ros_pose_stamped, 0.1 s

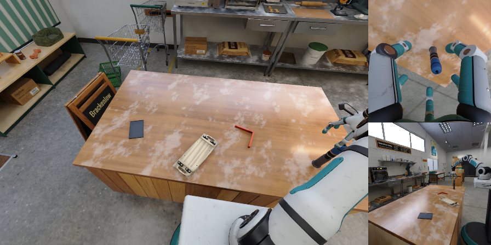R 542 -482 259, 0 0 -100, -36 -93 0, 115, tips 0 -70 147, 61 -20 147, 37 51 147, -37 51 147, -61 -20 147. Base. Camera 17 195 900, 61 9 -78, 15 -99 0
pose: {position: {x: 0.5416, y: -0.4821, z: 0.2594}, orientation: {x: -0.984, y: 0.181, z: 0.000, w: 0.001}}
gripper: {position: 0.1148}
thumb: {thumb_x: 0.0000, thumb_y: -0.0699, thumb_z: 0.1469}
index: {index_x: 0.0609, index_y: -0.0197, index_z: 0.1467}
middle: {middle_x: 0.0370, middle_y: 0.0514, middle_z: 0.1468}
ring: {ring_x: -0.0370, ring_y: 0.0511, ring_z: 0.1466}
little: {little_x: -0.0608, little_y: -0.0197, little_z: 0.1466}
base: {forward: 0.0000, left: 0.0000, turn_left: 0.000}

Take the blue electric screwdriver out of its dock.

pose: {position: {x: 0.5298, y: -0.5126, z: 0.2579}, orientation: {x: -0.978, y: 0.206, z: 0.000, w: 0.001}}
gripper: {position: 0.0960}
thumb: {thumb_x: 0.0000, thumb_y: -0.0619, thumb_z: 0.1469}
index: {index_x: 0.0499, index_y: -0.0158, index_z: 0.1467}
middle: {middle_x: 0.0300, middle_y: 0.0414, middle_z: 0.1468}
ring: {ring_x: -0.0300, ring_y: 0.0411, ring_z: 0.1466}
little: {little_x: -0.0498, little_y: -0.0157, little_z: 0.1466}
base: {forward: -0.0001, left: 0.0002, turn_left: 0.000}
